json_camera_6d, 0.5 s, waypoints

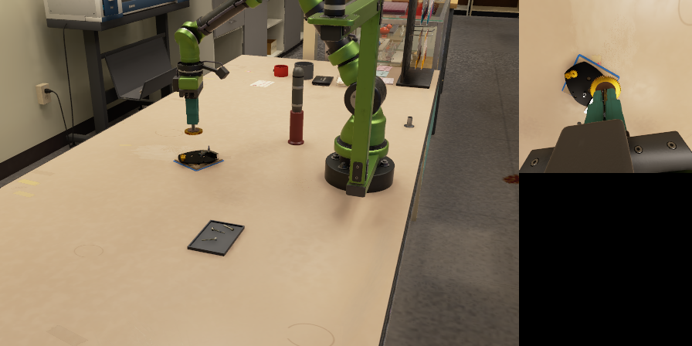R -179 -145 1466, -1 91 41, 5 -41 91, 7. Camera 576, 0 -91 -41
{"arm": {"position": [-0.179, -0.145, 1.466], "rotation": [-0.999, -0.024, 0.042, 0.048, -0.409, 0.911], "gripper": 0.007}}

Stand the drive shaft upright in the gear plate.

{"arm": {"position": [-0.184, -0.107, 1.451], "rotation": [-0.939, 0.132, -0.317, -0.343, -0.392, 0.854], "gripper": 0.005}}
